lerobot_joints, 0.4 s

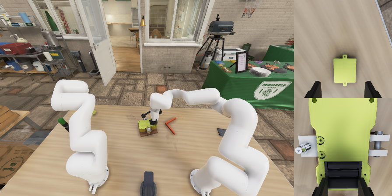R joints 147 -47 -99 119 -54 64 -32, 443 -31 110, 1 0 -100, 96 28 1, 47. L joints -2 38 -34 93 24 56 19, 580 623 92, -1 0 -100, 89 -45 -1, 66. Camera -76 4 816, 75 4 -66, 5 -100 0
{"right_j1.pos": 147.1, "right_j2.pos": -47.4, "right_j3.pos": -98.7, "right_j4.pos": 119.3, "right_j5.pos": -53.6, "right_j6.pos": 64.5, "right_j7.pos": -31.8, "right_grip.pos": 53, "left_j1.pos": -2.2, "left_j2.pos": 38.4, "left_j3.pos": -33.8, "left_j4.pos": 93.1, "left_j5.pos": 24.3, "left_j6.pos": 56.4, "left_j7.pos": 18.8, "left_grip.pos": 74}

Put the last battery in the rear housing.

{"right_j1.pos": 147.2, "right_j2.pos": -47.4, "right_j3.pos": -99.1, "right_j4.pos": 119.5, "right_j5.pos": -54.1, "right_j6.pos": 64.0, "right_j7.pos": -31.5, "right_grip.pos": 42, "left_j1.pos": -2.2, "left_j2.pos": 38.4, "left_j3.pos": -33.8, "left_j4.pos": 93.0, "left_j5.pos": 24.3, "left_j6.pos": 56.4, "left_j7.pos": 18.8, "left_grip.pos": 74}
